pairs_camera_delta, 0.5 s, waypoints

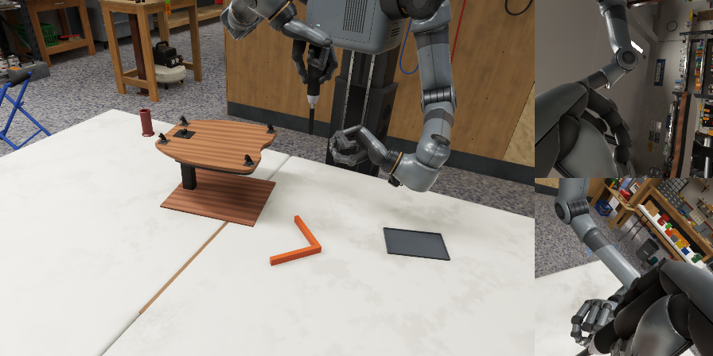R 107 -233 861, 9 86 50, 99 -4 -11, 20, tips 11 29 123, 25 65 124, 6 64 124, -14 43 56. L 156 -74 942, -98 17 10, 15 96 -22, 0, tips 18 -40 107, 24 -51 109, 6 -44 67, -13 -42 59. Base. Camera 1406, 2 -84 -54

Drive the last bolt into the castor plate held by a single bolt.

R: position x=+0 y=-1 z=+0 grip=-15 thumb thumb_x=+7 thumb_y=+36 thumb_z=-15 index index_x=-1 index_y=-13 index_z=-4 middle middle_x=+0 middle_y=-18 middle_z=-9 ring ring_x=+0 ring_y=+0 ring_z=+0 | L: position x=-25 y=-19 z=-1 rotation rx=-9.3 ry=+6.0 rz=+14.2 thumb thumb_x=+2 thumb_y=-2 thumb_z=-1 index index_x=+0 index_y=+4 index_z=-2 middle middle_x=+0 middle_y=+0 middle_z=+0 ring ring_x=+0 ring_y=+0 ring_z=+0 | base forward=+0 left=+0 turn_left=+0.0
